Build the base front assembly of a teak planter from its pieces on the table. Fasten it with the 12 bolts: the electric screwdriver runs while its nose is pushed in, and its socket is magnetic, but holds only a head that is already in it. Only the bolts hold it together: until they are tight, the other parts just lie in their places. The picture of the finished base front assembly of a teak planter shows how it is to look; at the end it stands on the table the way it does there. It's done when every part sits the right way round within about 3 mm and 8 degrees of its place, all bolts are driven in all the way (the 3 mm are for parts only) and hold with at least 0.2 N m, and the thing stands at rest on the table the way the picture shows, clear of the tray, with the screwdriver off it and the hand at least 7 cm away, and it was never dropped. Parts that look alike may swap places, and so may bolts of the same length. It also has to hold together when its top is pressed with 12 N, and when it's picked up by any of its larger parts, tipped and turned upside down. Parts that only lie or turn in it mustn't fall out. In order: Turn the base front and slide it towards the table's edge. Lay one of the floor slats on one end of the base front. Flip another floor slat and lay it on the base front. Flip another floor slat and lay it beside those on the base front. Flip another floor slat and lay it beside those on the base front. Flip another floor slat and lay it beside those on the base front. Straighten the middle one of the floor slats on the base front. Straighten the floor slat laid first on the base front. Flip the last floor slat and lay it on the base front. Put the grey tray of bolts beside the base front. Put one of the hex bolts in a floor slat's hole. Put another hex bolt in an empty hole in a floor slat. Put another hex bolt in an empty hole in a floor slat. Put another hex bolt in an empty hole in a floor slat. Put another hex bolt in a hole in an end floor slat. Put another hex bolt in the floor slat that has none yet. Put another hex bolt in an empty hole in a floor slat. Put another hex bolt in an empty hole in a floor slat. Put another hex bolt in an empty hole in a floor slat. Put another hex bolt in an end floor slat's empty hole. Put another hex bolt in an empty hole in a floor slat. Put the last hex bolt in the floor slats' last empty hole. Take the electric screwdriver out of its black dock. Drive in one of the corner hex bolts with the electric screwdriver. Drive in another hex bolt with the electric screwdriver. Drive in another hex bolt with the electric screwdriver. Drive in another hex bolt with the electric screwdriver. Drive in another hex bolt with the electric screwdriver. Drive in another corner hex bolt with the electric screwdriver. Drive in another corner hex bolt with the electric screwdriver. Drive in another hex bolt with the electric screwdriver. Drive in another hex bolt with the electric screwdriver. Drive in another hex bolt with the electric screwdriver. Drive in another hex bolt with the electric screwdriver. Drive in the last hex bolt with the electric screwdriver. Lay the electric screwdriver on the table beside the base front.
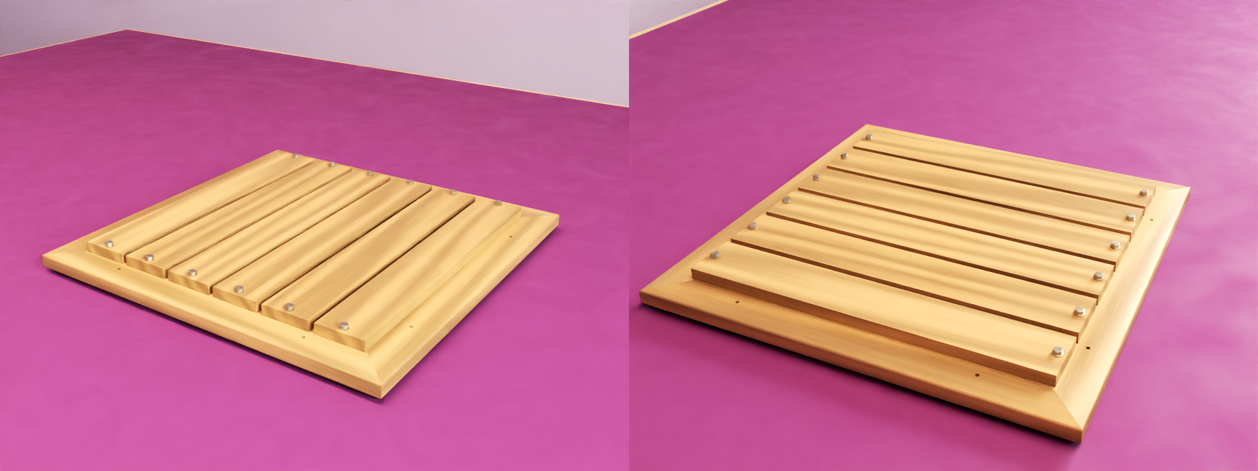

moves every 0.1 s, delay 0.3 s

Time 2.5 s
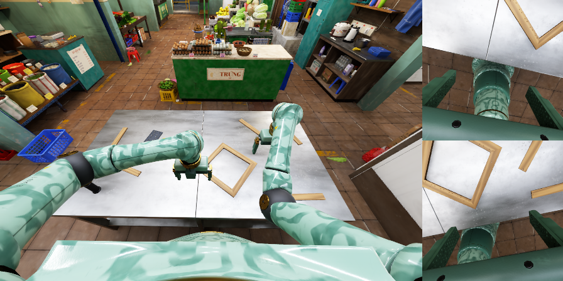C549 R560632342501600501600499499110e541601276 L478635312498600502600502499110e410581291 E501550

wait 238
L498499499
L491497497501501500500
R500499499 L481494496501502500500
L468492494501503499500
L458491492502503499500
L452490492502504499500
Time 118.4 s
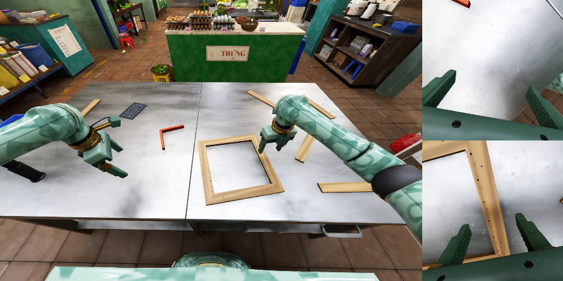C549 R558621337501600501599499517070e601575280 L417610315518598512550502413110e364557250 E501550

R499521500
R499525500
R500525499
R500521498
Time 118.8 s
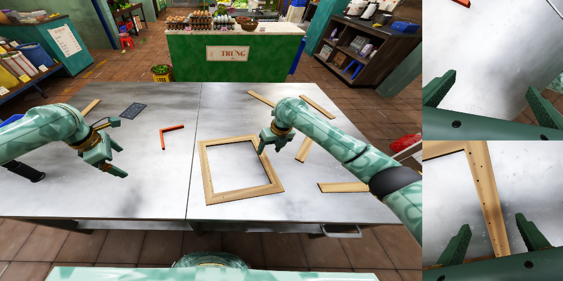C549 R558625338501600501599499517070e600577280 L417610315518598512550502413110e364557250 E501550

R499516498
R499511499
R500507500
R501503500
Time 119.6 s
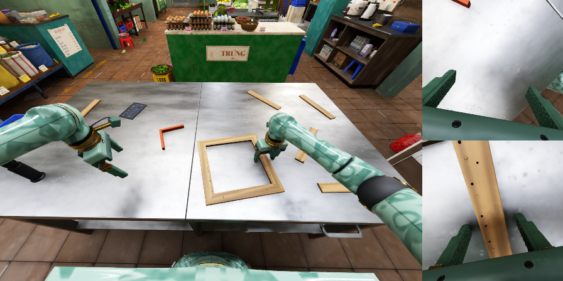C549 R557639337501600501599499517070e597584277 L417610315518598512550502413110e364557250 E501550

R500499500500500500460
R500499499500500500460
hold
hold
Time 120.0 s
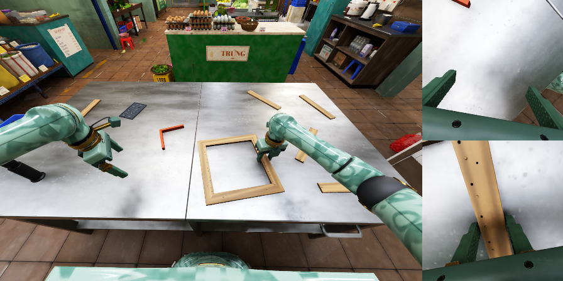C549 R557639337501600501599499517036e597584277 L417610315518598512550502413110e364557250 E501550

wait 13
R500499499500501500500
R501499494500503500500
R502499487500506501500
R502500478500509501500
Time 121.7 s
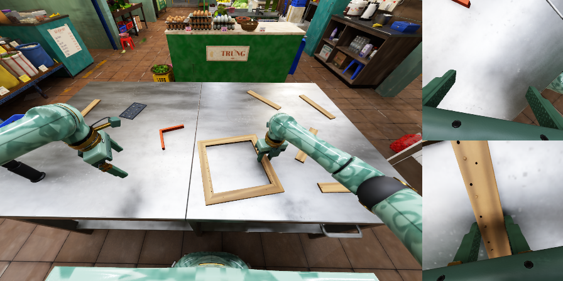C549 R557639337501600501599499517037e597584277 L417610315518598512550502413110e364557250 E501550

R500501473500510500500
R500501475500509500500
R500501482499507500500e507503489
R500500490499504500500
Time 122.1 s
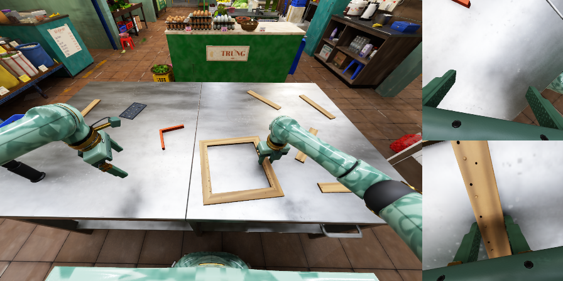C549 R558639331501600502600499507037e602584272 L417610315518598512550502413110e364557250 E501550

hold
hold
hold
hold
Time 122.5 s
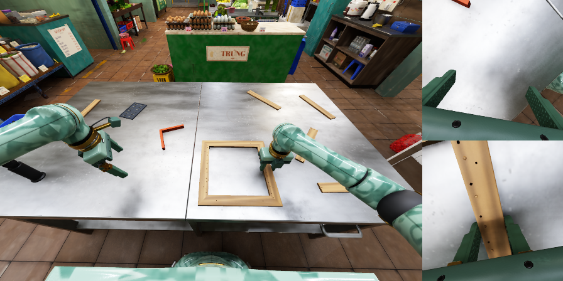C549 R558639325501600502600499499037e604585269 L417610315518598512550502413110e364557250 E501550

hold
hold
R501500499499500500525
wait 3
R499499500
R500493500
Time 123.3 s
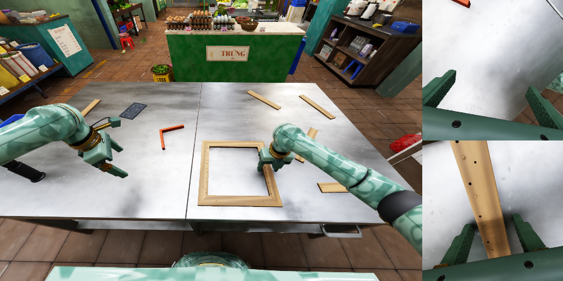C549 R558639324501600501600499499062e604585269 L417610315518598512550502413110e364557250 E501550

R500485500
R501474499501499501500
R502467498501496501500
R508467495501489501500
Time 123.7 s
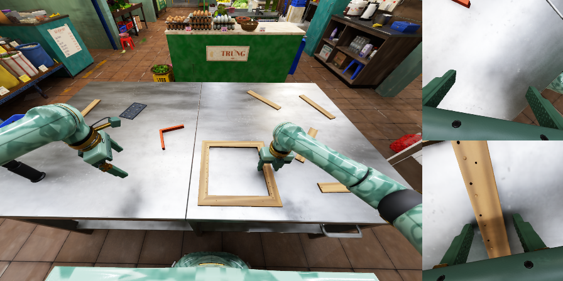C549 R558636325501600501600499499062e605583270 L417610315518598512550502413110e364557250 E501550

R512473493502482502500
R517478491503476504500
R520483489503473504500
R520485489504473504500e518494477
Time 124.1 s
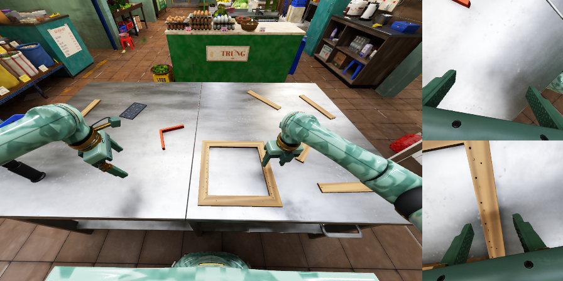C549 R561623323498600503599501514062e611577269 L417610315518598512550502413110e364557250 E501550

R519486490505473503500
R520486489505473503500
R521486489505472502500
R520487489506473502500
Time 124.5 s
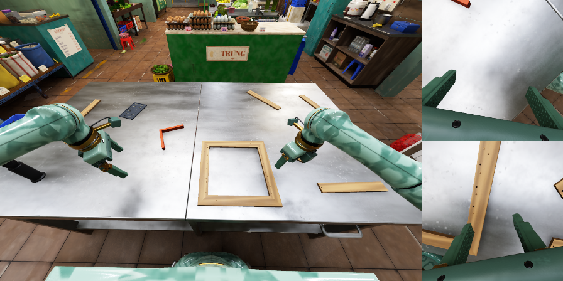C549 R569617319490599507586505551062e619573260 L417610315518598512550502413110e364557250 E501550

R517488489506476502500
R512491492504482501500
R507494495503488501500
R503497498
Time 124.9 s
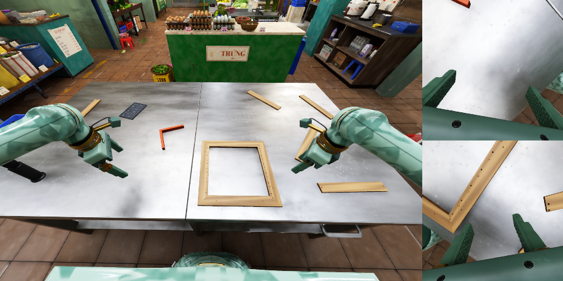C549 R576611315483598511560502580062e626567250 L417610315518598512550502413110e364557250 E501550

hold
hold
hold
hold
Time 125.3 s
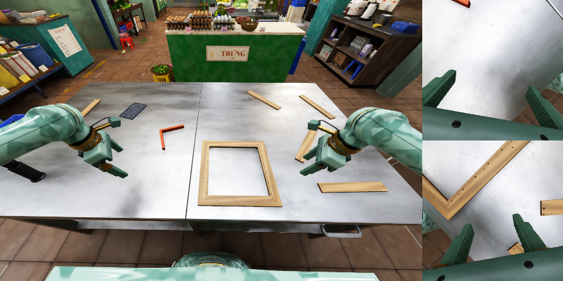C549 R578610314481598511551500586062e628565247 L417610315518598512550502413110e364557250 E501550

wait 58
B500496500
B500485500
B500472500
B501462500
B501459500
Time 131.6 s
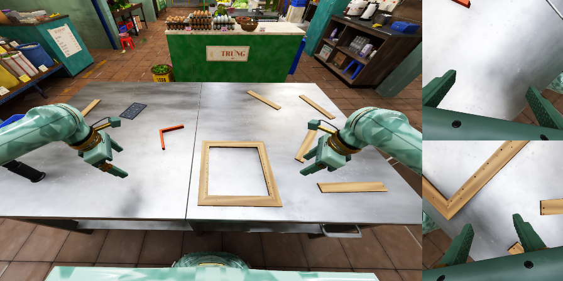C549 R579609314481598511552500586062e630565248 L417610315519597512550502413110e366557250 E501550

B500464500
B500475500
B500488500
hold
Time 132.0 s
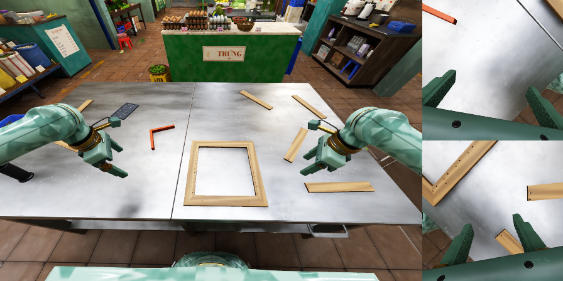C549 R578610314481598511552500586062e629565247 L417610315518598512550502413110e365557250 E501550

hold
hold
hold
hold
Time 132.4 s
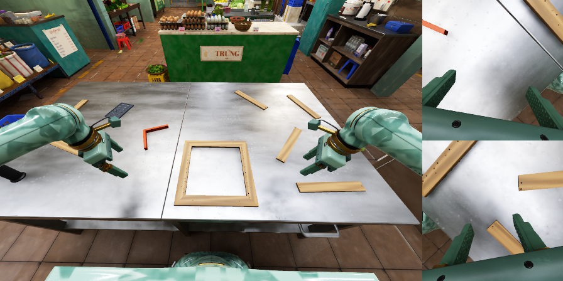C549 R578610314481598511552500586062e628565247 L417610315518598512550502413110e364557250 E501550

hold
hold
hold
hold
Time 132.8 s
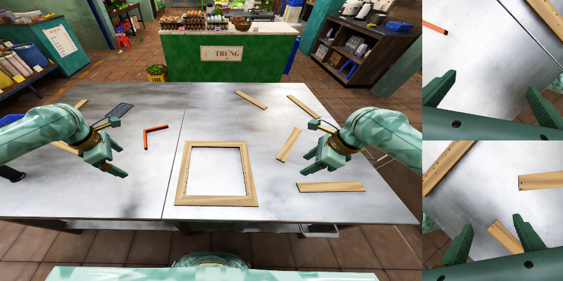C549 R578610314481598511552500586062e628565248 L417610315518598512550502413110e364557250 E501550

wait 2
E492499
E471495
E438489
E405482
E378477
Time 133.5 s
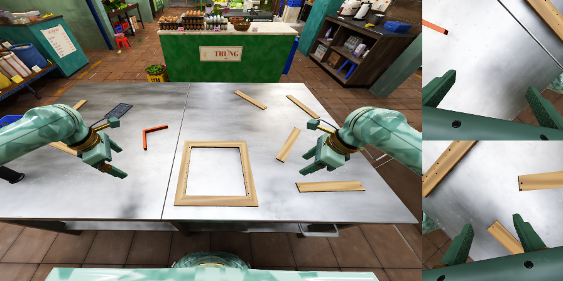C549 R575610317481598511549500587062e627565252 L414610312518598513553502415110e363557245 E499549

E364475
E366476
E382479
E410484
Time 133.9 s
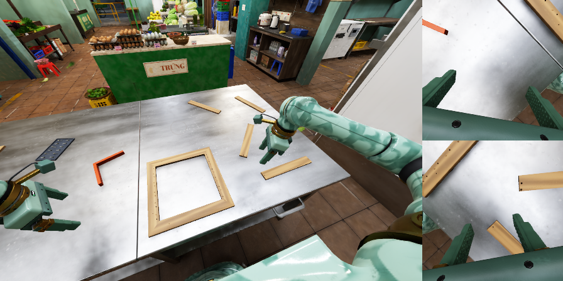C544 R529612341478598501505500600062e604567306 L386612266510598520585502447110e370559184 E473545

E446490
hold
hold
hold
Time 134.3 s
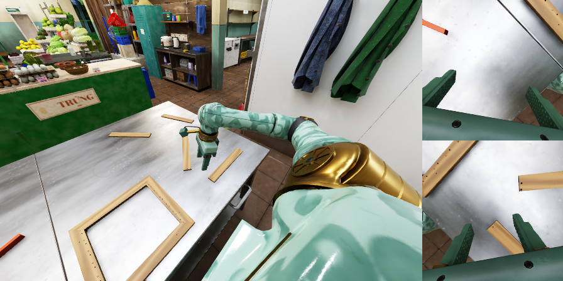C539 R478613343480598492463500593062e561569343 L380614216501598522599502487110e400561134 E448540

hold
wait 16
R500500500500500500510
R503500503501498500500
R508501507501496499500
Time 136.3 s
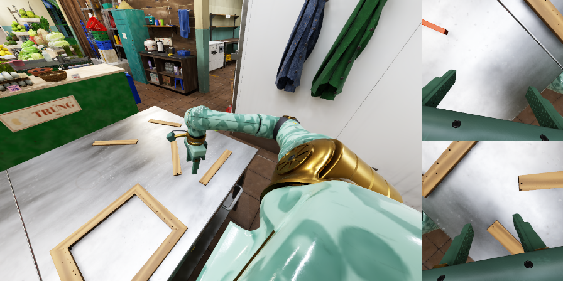C539 R475614343480598491460500592062e558569345 L380614212500598522599502490110e403561131 E446540

R515504515503491497500
R523507523504486496500
R528507529505483495500
R530507532505482495500
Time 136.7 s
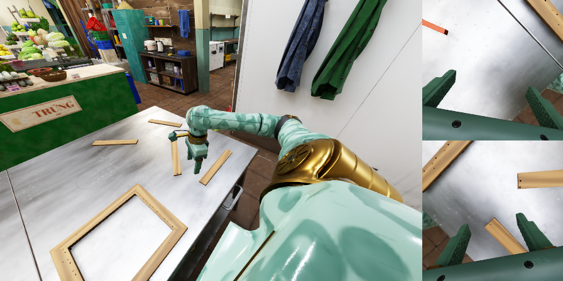C539 R478614346482598492454499589072e559568344 L380614212500598522599502490110e403561131 E446540

R531506534505481495500
R530506533505482494500
R527508530504484494500
R524513526503486495500
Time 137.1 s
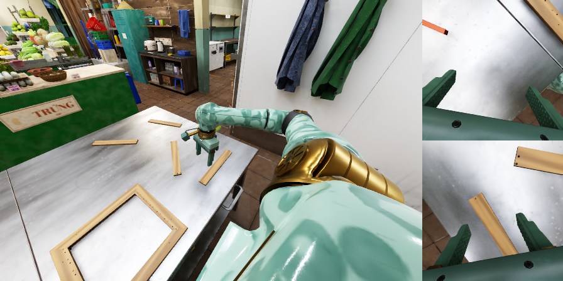C539 R490618359491599495432497573072e565562344 L380614212500598522599502490110e403561131 E446540

R517518518503490497500
R510523510502494498500
R505521503e499513497
R502515500
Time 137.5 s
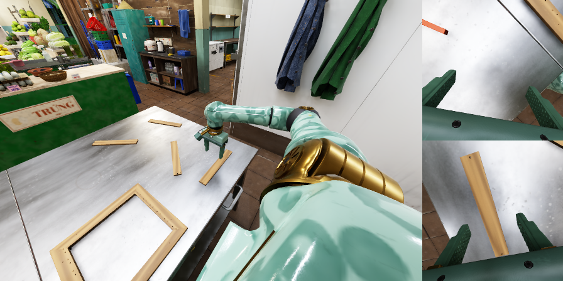C539 R499622369498600498419499559072e567560343 L380614212500598522599502490110e403561131 E446540

R501508499
hold
hold
hold
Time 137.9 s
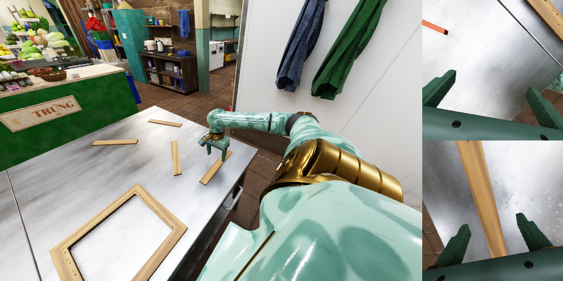C539 R500630371499600499417500556072e568564342 L380613212500598522599502490110e403561131 E446540

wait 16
R501501500500500500490
R502505499
R504511497
R504518496
R504521496
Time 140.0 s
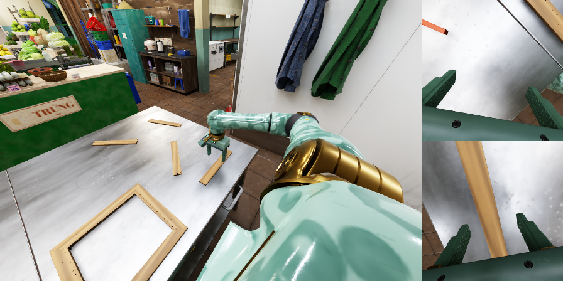C539 R501630371499600499417500556061e568565342 L380613212500598522599502490110e403561131 E446540

R503520498
R502516500
R501511501
R500506500
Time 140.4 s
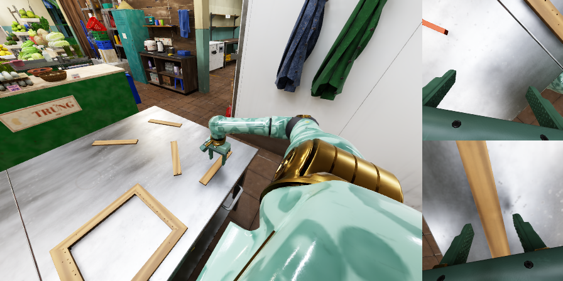C539 R502638369499600499417500556062e568568341 L380613212500598522599502490110e403561131 E446540

R500502500
hold
R500499500500499500460
R500499500500499500460
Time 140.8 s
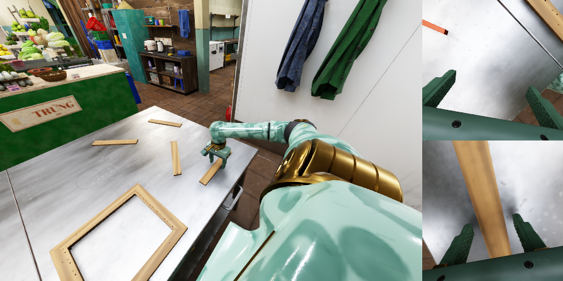C539 R503642369499600499417500556062e568570340 L380613212500598522599502490110e403561131 E446540

R500500500500500500460
R500500500501500500490
R500500500500500500490
R501500500500500500490
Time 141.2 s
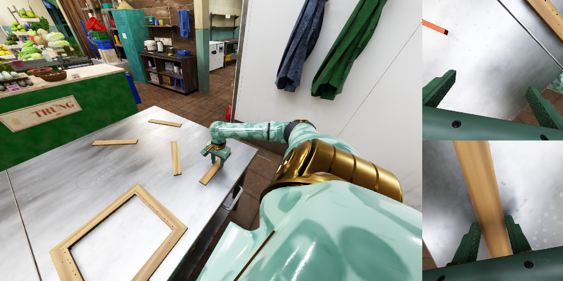C539 R503642369499600499417500556038e567570340 L380613212500598522599502490110e403561131 E446540

hold
hold
hold
hold
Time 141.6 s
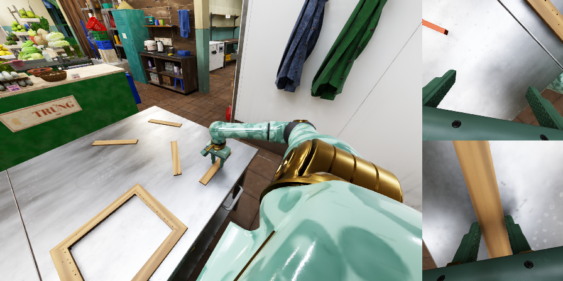C539 R503642370499600499417500556038e568570340 L380614212500598522599502490110e403561131 E446540

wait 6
E502500
E517502
E546504
E581508
E611511
E630513
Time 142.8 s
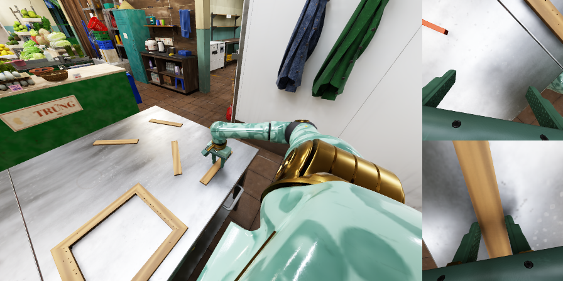C539 R507642369499600499419500559038e571570338 L380613216501598522599502487110e399561134 E448540

E633513
E621512
E594510
E558506
